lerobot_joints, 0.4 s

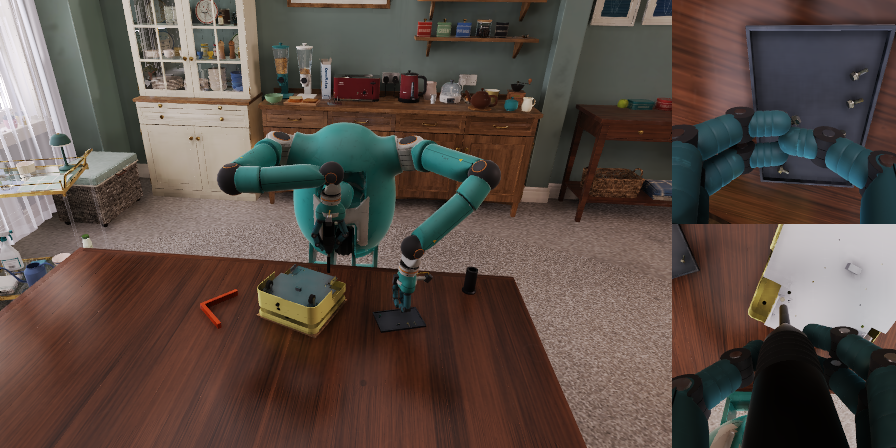R joints 93 37 -65 111 -87 98 -2, 357 -18 234, -1 -3 -100, 9 -100 3, 22, tips 0 -20 146, 12 21 146, -12 18 147. L joints 93 62 -112 109 91 -49 -104, 392 216 33, -6 -8 -99, 97 23 -8, 0, tips 0 5 129, 12 -4 130, -12 -4 130. Torso joints 480. Base. Camera 1551 108 922, -89 -8 -46, -9 100 1
{"right_j1.pos": 92.7, "right_j2.pos": 37.0, "right_j3.pos": -65.1, "right_j4.pos": 111.3, "right_j5.pos": -87.1, "right_j6.pos": 97.8, "right_j7.pos": -1.6, "right_grip.pos": 17, "right_thumb_x.pos": 0.0, "right_thumb_y.pos": -19.5, "right_thumb_z.pos": 145.7, "right_index_x.pos": 11.5, "right_index_y.pos": 20.8, "right_index_z.pos": 146.4, "right_middle_x.pos": -11.5, "right_middle_y.pos": 17.5, "right_middle_z.pos": 146.6, "left_j1.pos": 92.7, "left_j2.pos": 61.7, "left_j3.pos": -111.7, "left_j4.pos": 108.7, "left_j5.pos": 91.2, "left_j6.pos": -48.6, "left_j7.pos": -104.5, "left_grip.pos": 0, "left_thumb_x.pos": 0.0, "left_thumb_y.pos": 5.4, "left_thumb_z.pos": 128.6, "left_index_x.pos": 11.5, "left_index_y.pos": -4.2, "left_index_z.pos": 129.7, "left_middle_x.pos": -11.5, "left_middle_y.pos": -4.2, "left_middle_z.pos": 129.7, "t1.pos": 479.8, "forward.pos": 0.0, "left.pos": 0.0, "turn_left.pos": 0.0}

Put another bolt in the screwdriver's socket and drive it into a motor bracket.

{"right_j1.pos": 93.1, "right_j2.pos": 36.0, "right_j3.pos": -65.2, "right_j4.pos": 111.1, "right_j5.pos": -87.0, "right_j6.pos": 97.9, "right_j7.pos": -0.8, "right_grip.pos": 5, "right_thumb_x.pos": 0.0, "right_thumb_y.pos": 11.3, "right_thumb_z.pos": 128.7, "right_index_x.pos": 11.5, "right_index_y.pos": -7.1, "right_index_z.pos": 132.4, "right_middle_x.pos": -11.5, "right_middle_y.pos": -4.7, "right_middle_z.pos": 136.2, "left_j1.pos": 95.2, "left_j2.pos": 64.1, "left_j3.pos": -111.2, "left_j4.pos": 111.4, "left_j5.pos": 90.6, "left_j6.pos": -50.5, "left_j7.pos": -104.0, "left_grip.pos": 0, "left_thumb_x.pos": 0.0, "left_thumb_y.pos": 3.7, "left_thumb_z.pos": 127.6, "left_index_x.pos": 11.5, "left_index_y.pos": -2.4, "left_index_z.pos": 128.7, "left_middle_x.pos": -11.5, "left_middle_y.pos": -2.7, "left_middle_z.pos": 128.9, "t1.pos": 479.9, "forward.pos": -0.1, "left.pos": 0.1, "turn_left.pos": 0.0}
